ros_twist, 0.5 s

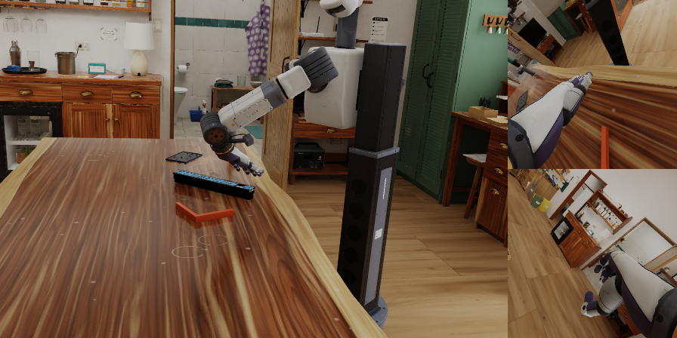R 561 -381 303, 47 -14 -87, 88 4 47, 26, tips 16 19 106, 17 76 107, 6 44 74, -10 40 66, -21 39 60. L 19 548 87, -7 -1 -100, -19 98 0, 29, tips 55 -104 74, 26 -143 97, 4 -153 102, -18 -144 98, -40 -123 85. Base. Camera -992 1633 574, 64 -72 -28, -74 -67 5

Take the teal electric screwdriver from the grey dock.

right_twist: {linear: {x: 0.000, y: 0.000, z: 0.000}, angular: {x: 0.00, y: 0.00, z: 0.00}}
right_gripper: {position: 0.026}
right_thumb: {thumb_x: 0.000, thumb_y: 0.000, thumb_z: 0.000}
right_index: {index_x: 0.000, index_y: 0.000, index_z: 0.000}
right_middle: {middle_x: 0.000, middle_y: 0.000, middle_z: 0.000}
right_ring: {ring_x: 0.000, ring_y: 0.000, ring_z: 0.000}
right_little: {little_x: 0.000, little_y: 0.000, little_z: 0.000}
left_twist: {linear: {x: 0.074, y: -0.068, z: 0.114}, angular: {x: 0.24, y: -0.14, z: 0.00}}
left_gripper: {position: 0.029}
left_thumb: {thumb_x: 0.000, thumb_y: 0.000, thumb_z: 0.000}
left_index: {index_x: 0.000, index_y: 0.000, index_z: 0.000}
left_middle: {middle_x: 0.000, middle_y: 0.000, middle_z: 0.000}
left_ring: {ring_x: 0.000, ring_y: 0.000, ring_z: 0.000}
left_little: {little_x: 0.000, little_y: 0.000, little_z: 0.000}
cmd_vel: {linear: {x: 0.000, y: 0.000}, angular: {z: 0.000}}
